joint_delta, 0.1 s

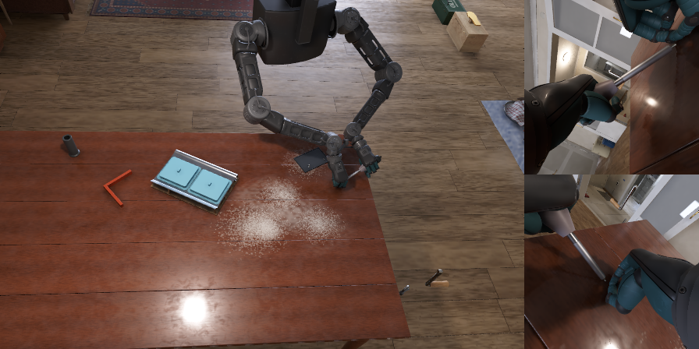R joints 62 12 -91 72 28 -60 75, 599 32 -5, 0 0 -100, 100 7 0, 0, tips 17 40 106, 19 50 107, 7 45 63, -10 43 55. L joints 45 40 -83 94 -28 -63 74, 623 199 32, 58 38 -72, -82 28 -50, 0, tips 36 -60 104, 19 -34 73, 5 -33 72, -9 -30 66. Torso joints 413. Base. Camera 1392 -756 1419, -53 27 -80, 35 93 8

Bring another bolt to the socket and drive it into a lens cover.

R499500499499500500500500t503521485i504482486m500500500r500500500 L502521506518509506495500t499497499i501490485m500490485r500489487 B500500500
